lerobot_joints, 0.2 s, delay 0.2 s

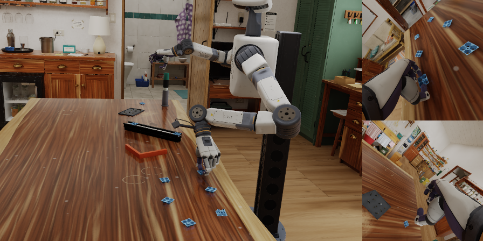R joints 21 74 -14 125 33 -59 44, 561 -380 270, 46 -14 -88, 89 3 46, 26, tips 16 19 106, 17 76 107, 6 44 74, -10 40 66, -21 39 60. L joints -39 50 20 126 21 -112 125, 232 518 11, 0 0 -100, 41 -91 0, 13, tips 17 -27 106, 18 -66 107, 6 -44 66, -10 -42 59, -22 -41 54. Torso joints 662. Base. Camera 229 1787 574, 7 -96 -28, -99 -9 5
{"right_j1.pos": 20.9, "right_j2.pos": 74.0, "right_j3.pos": -14.4, "right_j4.pos": 125.2, "right_j5.pos": 33.1, "right_j6.pos": -58.9, "right_j7.pos": 43.8, "right_grip.pos": 27, "right_thumb_x.pos": 16.3, "right_thumb_y.pos": 18.5, "right_thumb_z.pos": 106.4, "right_index_x.pos": 16.7, "right_index_y.pos": 75.7, "right_index_z.pos": 107.5, "right_middle_x.pos": 6.4, "right_middle_y.pos": 43.7, "right_middle_z.pos": 73.8, "right_ring_x.pos": -9.9, "right_ring_y.pos": 40.2, "right_ring_z.pos": 65.8, "right_little_x.pos": -21.2, "right_little_y.pos": 39.0, "right_little_z.pos": 59.7, "left_j1.pos": -39.4, "left_j2.pos": 50.2, "left_j3.pos": 19.8, "left_j4.pos": 126.3, "left_j5.pos": 21.1, "left_j6.pos": -111.6, "left_j7.pos": 125.0, "left_grip.pos": 14, "left_thumb_x.pos": 17.0, "left_thumb_y.pos": -27.1, "left_thumb_z.pos": 106.1, "left_index_x.pos": 17.8, "left_index_y.pos": -66.3, "left_index_z.pos": 106.6, "left_middle_x.pos": 6.4, "left_middle_y.pos": -43.9, "left_middle_z.pos": 66.4, "left_ring_x.pos": -10.2, "left_ring_y.pos": -41.7, "left_ring_z.pos": 59.0, "left_little_x.pos": -21.7, "left_little_y.pos": -40.7, "left_little_z.pos": 53.6, "t1.pos": 662.3, "forward.pos": 0.0, "left.pos": 0.0, "turn_left.pos": 0.0}

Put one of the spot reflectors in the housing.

{"right_j1.pos": 21.4, "right_j2.pos": 74.0, "right_j3.pos": -14.4, "right_j4.pos": 125.1, "right_j5.pos": 33.6, "right_j6.pos": -59.1, "right_j7.pos": 43.5, "right_grip.pos": 28, "right_thumb_x.pos": 16.4, "right_thumb_y.pos": 19.1, "right_thumb_z.pos": 106.4, "right_index_x.pos": 16.7, "right_index_y.pos": 75.8, "right_index_z.pos": 107.4, "right_middle_x.pos": 6.4, "right_middle_y.pos": 43.9, "right_middle_z.pos": 73.2, "right_ring_x.pos": -9.9, "right_ring_y.pos": 41.0, "right_ring_z.pos": 65.8, "right_little_x.pos": -21.0, "right_little_y.pos": 39.0, "right_little_z.pos": 59.8, "left_j1.pos": -37.8, "left_j2.pos": 69.5, "left_j3.pos": 17.5, "left_j4.pos": 134.2, "left_j5.pos": 40.7, "left_j6.pos": -115.7, "left_j7.pos": 140.2, "left_grip.pos": 0, "left_thumb_x.pos": 17.0, "left_thumb_y.pos": -30.3, "left_thumb_z.pos": 104.6, "left_index_x.pos": 17.8, "left_index_y.pos": -62.3, "left_index_z.pos": 105.6, "left_middle_x.pos": 6.4, "left_middle_y.pos": -44.7, "left_middle_z.pos": 64.6, "left_ring_x.pos": -10.2, "left_ring_y.pos": -42.8, "left_ring_z.pos": 57.5, "left_little_x.pos": -21.0, "left_little_y.pos": -40.5, "left_little_z.pos": 52.9, "t1.pos": 659.4, "forward.pos": -0.1, "left.pos": 0.2, "turn_left.pos": 0.0}
